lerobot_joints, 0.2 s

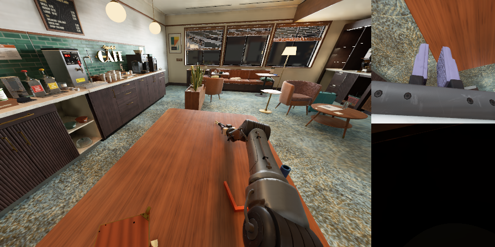R joints 21 98 -101 50 -44 -32 23, 117 -1027 47, 39 -90 -22, 92 40 -1, 34. L joints 106 34 -107 63 105 -90 87, 659 301 172, 0 0 -100, -87 50 0, 17. Torso joints 156. Base. Head -74 29. Camera 185 -87 573, 24 -84 -48, -96 -27 0
{"right_j1.pos": 21.0, "right_j2.pos": 98.4, "right_j3.pos": -101.3, "right_j4.pos": 50.0, "right_j5.pos": -44.2, "right_j6.pos": -32.0, "right_j7.pos": 23.2, "right_grip.pos": 37, "left_j1.pos": 106.3, "left_j2.pos": 34.3, "left_j3.pos": -106.6, "left_j4.pos": 63.1, "left_j5.pos": 105.3, "left_j6.pos": -89.7, "left_j7.pos": 86.9, "left_grip.pos": 18, "t1.pos": 156.5, "forward.pos": 0.0, "left.pos": 0.0, "turn_left.pos": 0.0, "pan.pos": -74.2, "tilt.pos": 28.7}

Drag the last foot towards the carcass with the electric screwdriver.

{"right_j1.pos": 21.6, "right_j2.pos": 99.5, "right_j3.pos": -98.5, "right_j4.pos": 53.1, "right_j5.pos": -41.8, "right_j6.pos": -32.1, "right_j7.pos": 17.4, "right_grip.pos": 1, "left_j1.pos": 106.3, "left_j2.pos": 34.2, "left_j3.pos": -106.6, "left_j4.pos": 63.1, "left_j5.pos": 105.3, "left_j6.pos": -89.6, "left_j7.pos": 86.9, "left_grip.pos": 18, "t1.pos": 156.6, "forward.pos": -0.2, "left.pos": 0.0, "turn_left.pos": 0.0, "pan.pos": -74.1, "tilt.pos": 28.8}
